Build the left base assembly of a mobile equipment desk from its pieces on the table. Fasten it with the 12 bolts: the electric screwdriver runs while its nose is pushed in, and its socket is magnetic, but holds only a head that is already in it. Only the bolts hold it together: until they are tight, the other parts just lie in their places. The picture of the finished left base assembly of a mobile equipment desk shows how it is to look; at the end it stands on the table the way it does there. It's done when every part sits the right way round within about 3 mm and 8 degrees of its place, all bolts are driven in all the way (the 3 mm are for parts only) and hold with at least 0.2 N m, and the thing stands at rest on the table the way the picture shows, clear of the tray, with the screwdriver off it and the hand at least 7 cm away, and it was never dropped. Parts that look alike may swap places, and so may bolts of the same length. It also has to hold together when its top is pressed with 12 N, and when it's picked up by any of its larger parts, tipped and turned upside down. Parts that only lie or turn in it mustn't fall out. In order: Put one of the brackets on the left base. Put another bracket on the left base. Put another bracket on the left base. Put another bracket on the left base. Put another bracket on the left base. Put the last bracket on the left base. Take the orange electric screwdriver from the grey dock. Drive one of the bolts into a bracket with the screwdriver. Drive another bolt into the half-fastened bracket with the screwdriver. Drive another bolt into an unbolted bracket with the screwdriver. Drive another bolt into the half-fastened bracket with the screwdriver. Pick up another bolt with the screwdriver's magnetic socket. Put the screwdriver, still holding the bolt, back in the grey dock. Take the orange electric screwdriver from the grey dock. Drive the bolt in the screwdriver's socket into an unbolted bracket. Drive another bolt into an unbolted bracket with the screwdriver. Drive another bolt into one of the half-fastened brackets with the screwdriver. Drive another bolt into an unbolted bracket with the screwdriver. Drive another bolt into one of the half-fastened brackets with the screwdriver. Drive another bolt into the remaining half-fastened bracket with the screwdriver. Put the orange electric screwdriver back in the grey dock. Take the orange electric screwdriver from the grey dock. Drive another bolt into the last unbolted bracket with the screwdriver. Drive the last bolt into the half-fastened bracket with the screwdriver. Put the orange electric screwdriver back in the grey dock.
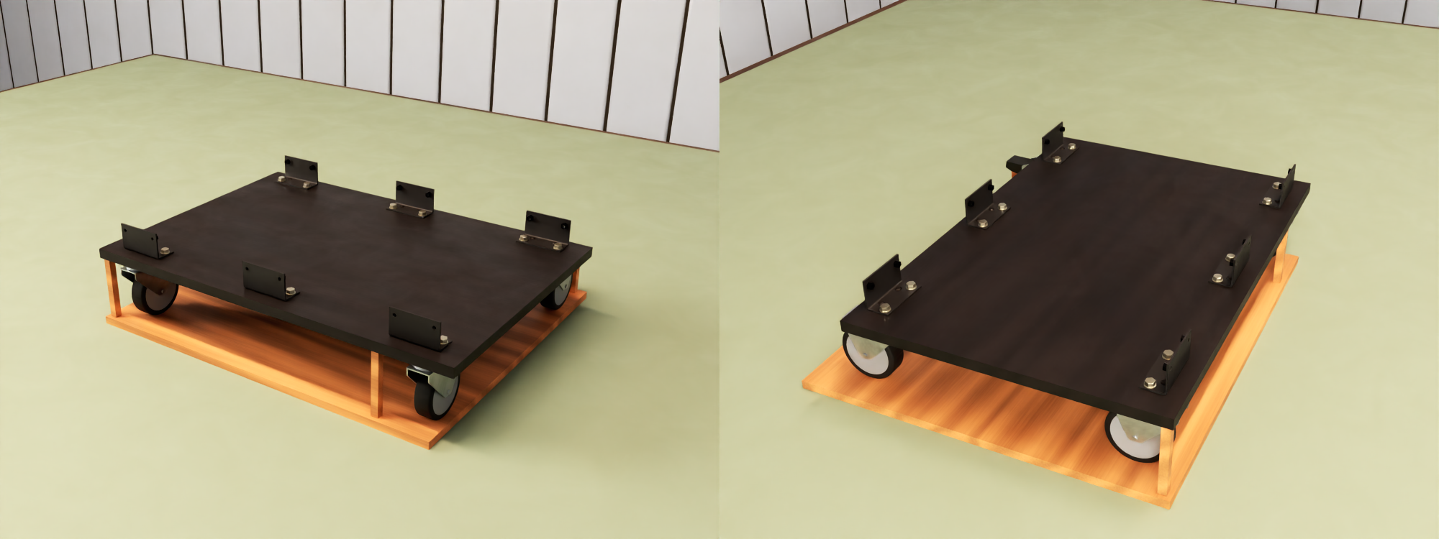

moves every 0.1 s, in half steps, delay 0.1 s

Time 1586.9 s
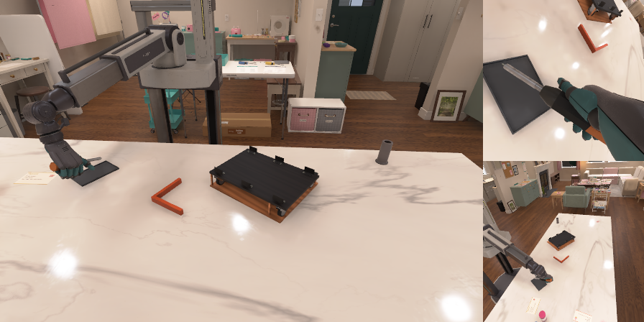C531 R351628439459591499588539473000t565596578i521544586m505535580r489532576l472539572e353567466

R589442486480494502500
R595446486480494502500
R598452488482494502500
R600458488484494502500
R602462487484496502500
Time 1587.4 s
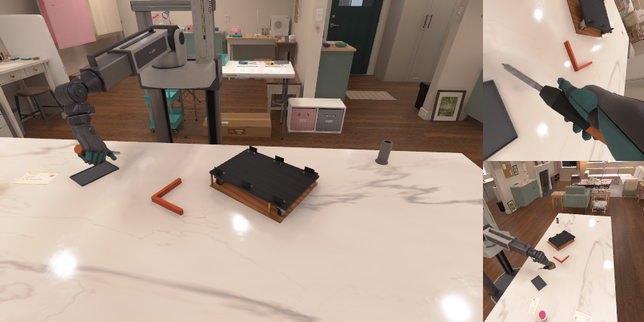C531 R376614435456588480588537471000t565596578i521544586m505535580r489532576l472539572e376556473

R603466485484496502500
R603468485484496502500
R603468485484494500500
R602468487484494500500
R600470488486496501500
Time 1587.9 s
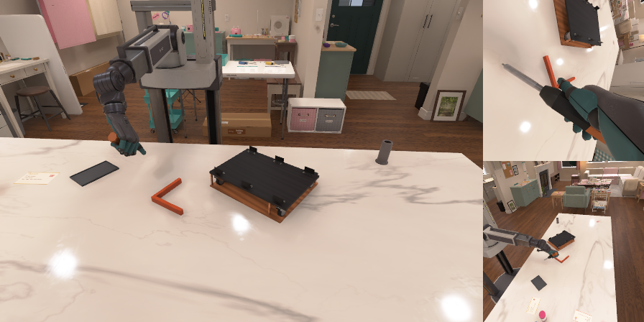C531 R405605431455583465588535469000t565596578i521544586m505535580r489532576l472539572e400550478

R602472487486496501500
R602474487485496499500
R600472488485496499500
R604472487485494499500
R606476488485494499500
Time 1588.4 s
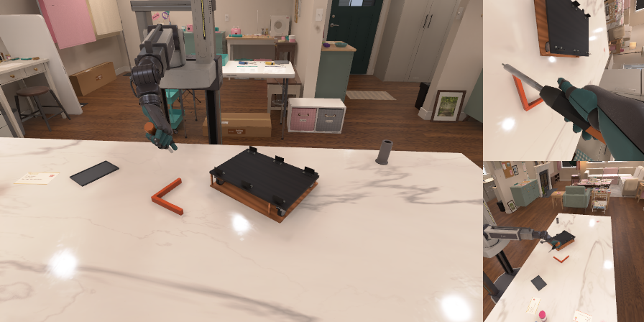C531 R433597427455576453589532467000t565596578i521544586m505535580r489532576l472539572e423546481

R610478489485496499500
R610478489488496501500
R606482490488494501500
R605486491485494499500
R603488491485496499500
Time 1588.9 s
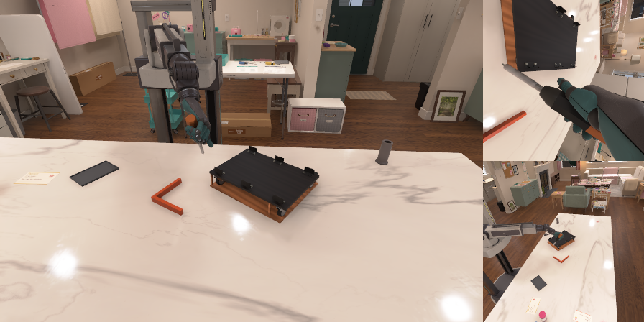C531 R464592424457569441590528467000t565596578i521544586m505535580r489532576l472539572e448545483

R605488491485496499500
R606486488485494499500
R606486488485494497500
R603488491485494497500
R603490495485494499500
